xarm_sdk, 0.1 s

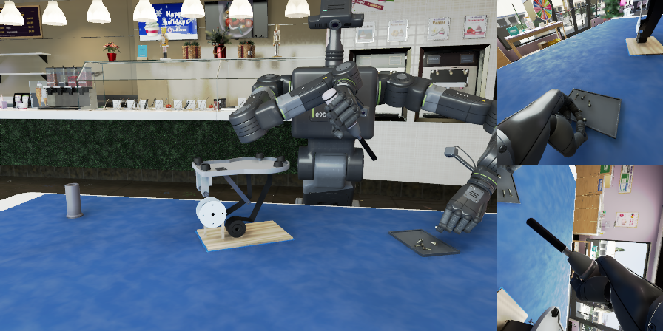R 516 -24 270, 45 -62 -65, 83 56 4, 0, tips 36 65 102, 20 35 72, 5 34 71, -9 29 67, -21 28 66. L 493 259 24, -19 -37 -91, -89 45 0, 0, tips 18 -39 106, 19 -51 108, 7 -46 62, -10 -43 56, -22 -42 51. Base. Camera 1491 -43 381, -97 -17 -20, -18 98 -1
right.set_servo_cartesian([516.0, -23.8, 269.9, 176.3, 49.5, 121.3])
right.set_gripper_position(0)
right.move_thumb(35.8, 64.8, 102.0)
right.move_index(19.5, 35.4, 71.8)
right.move_middle(5.3, 33.9, 71.5)
right.move_ring(-8.6, 28.5, 67.1)
right.move_little(-20.7, 27.9, 66.4)
left.set_servo_cartesian([493.3, 258.8, 24.2, -179.8, -24.7, -117.0])
left.set_gripper_position(0)
left.move_thumb(17.6, -38.7, 106.4)
left.move_index(19.1, -51.2, 108.3)
left.move_middle(6.7, -45.5, 62.5)
left.move_ring(-10.2, -43.4, 56.0)
left.move_little(-22.3, -41.5, 50.6)
base.move(0.0, 0.0, 0.0)

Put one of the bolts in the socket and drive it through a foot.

right.set_servo_cartesian([517.5, 16.3, 233.8, 171.6, 44.9, 117.8])
right.move_thumb(33.1, 74.2, 95.9)
right.move_index(20.9, 44.5, 52.9)
right.move_middle(4.6, 42.0, 54.6)
right.move_ring(-10.7, 41.5, 48.3)
right.move_little(-22.6, 39.8, 44.2)
left.set_servo_cartesian([494.4, 270.6, 22.1, -179.9, -27.7, -103.5])
left.move_thumb(18.8, -49.8, 100.2)
left.move_index(21.8, -39.5, 100.2)
left.move_middle(6.7, -45.6, 62.4)
left.move_ring(-10.4, -43.5, 55.9)
left.move_little(-21.9, -41.5, 50.9)
